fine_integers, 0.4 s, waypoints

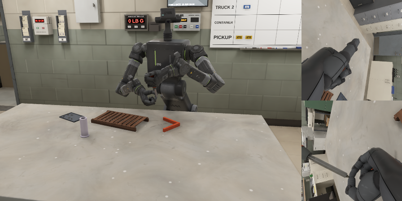R 513 139 173, -1 99 12, 76 9 -65, 0, tips 17 39 106, 19 51 108, 6 45 63, -10 43 56, -22 42 51. L 653 107 333, 25 -96 11, -79 -14 59, 0, tips 68 -94 80, 22 -42 73, 5 -36 67, -11 -34 65, -29 -44 73. Base. Camera 1807 708 618, -86 -41 -31, -43 90 -1
51285,13877,17259,-13464,-6247,-6981,0,1742,3886,10605,1919,5111,10775,648,4469,6274,-978,4321,5607,-2184,4156,5135,65330,10717,33320,14513,-5096,9600,0,6804,-9390,7972,2169,-4177,7310,470,-3580,6655,-1131,-3381,6467,-2865,-4375,7297,0,0,0

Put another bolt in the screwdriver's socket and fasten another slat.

50464,13666,16389,-13473,-6250,-6973,0,1798,4258,10431,2015,4628,10471,638,4469,6332,-984,4334,5570,-2152,4158,5144,65363,10767,33357,14549,-5076,9591,0,6476,-9535,8010,2191,-4271,6870,477,-3807,6201,-1166,-3544,6178,-2872,-4375,7149,2,-6,-3
